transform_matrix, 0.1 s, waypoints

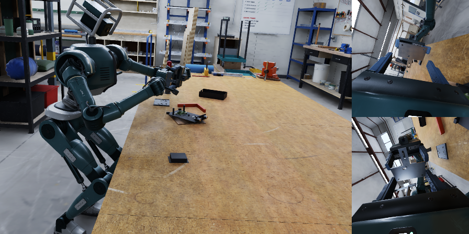R 425 -5 215, -12 99 1, -14 0 -99, 77. L 455 37 213, -12 -99 2, -14 0 -99, 91. Base. Camera 853 -1529 511, -22 93 -30, 97 24 6
right matrix: 0.983 -0.137 -0.125 0.425 0.126 -0.004 0.992 -0.005 -0.136 -0.991 0.014 0.215; gripper: 0.077
left matrix: -0.984 -0.136 -0.118 0.455 0.119 0.001 -0.993 0.037 0.135 -0.991 0.015 0.213; gripper: 0.091
base: 0.000 0.000 0.000

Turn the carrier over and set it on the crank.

right matrix: 0.983 -0.133 -0.123 0.425 0.123 -0.007 0.992 -0.005 -0.133 -0.991 0.010 0.215; gripper: 0.070
left matrix: -0.983 -0.138 -0.120 0.454 0.120 0.014 -0.993 0.032 0.139 -0.990 0.003 0.211
